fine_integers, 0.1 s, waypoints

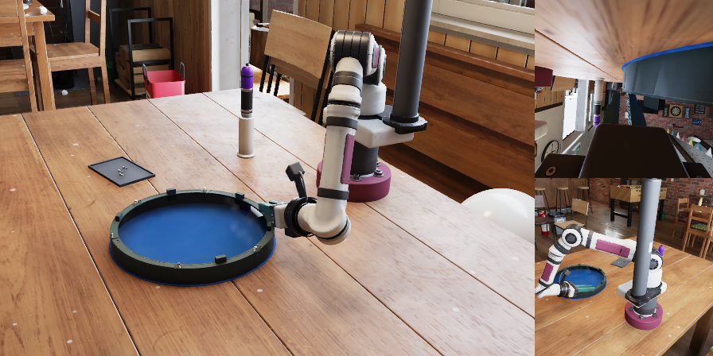R 274 93 50, -6 -94 -33, 100 -7 1, 11. Camera 787 1018 585, -44 -80 -41, -88 47 3
27363,9322,4988,15086,14061,-10691,1110

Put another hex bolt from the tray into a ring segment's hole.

27444,9212,6360,15724,13526,-10410,1110
